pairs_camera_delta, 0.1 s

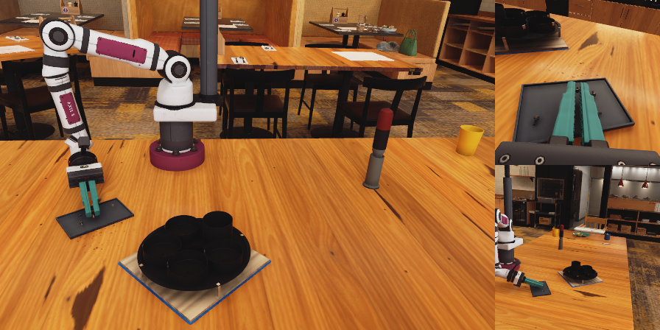R -359 105 874, 40 68 -62, -90 15 -42, 6. Camera 519, 4 -90 -44

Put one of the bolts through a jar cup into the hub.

position x=+4 y=-9 z=-9 rotation rx=-1.6 ry=-6.0 rz=+5.2 grip=-6
